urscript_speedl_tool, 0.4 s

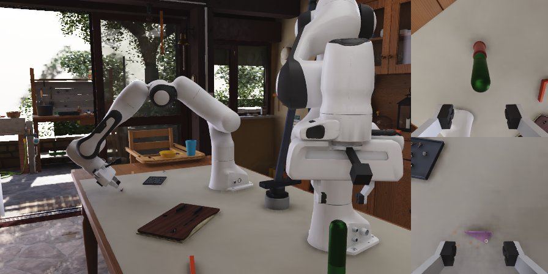R -432 451 1651, 74 67 8, 11 0 -99, 53. L 250 202 632, -1 100 0, -100 -1 8, 58. Camera 487, 0 14 99, 100 1 0

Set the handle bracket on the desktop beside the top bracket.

speedl(in_tool([0.003, -0.003, 0.046, 0.00, 0.00, 0.00]), a=5) # right
rq_move(87) # right
speedl(in_tool([0.000, 0.000, 0.000, 0.00, 0.00, 0.00]), a=5) # left
rq_move(71) # left
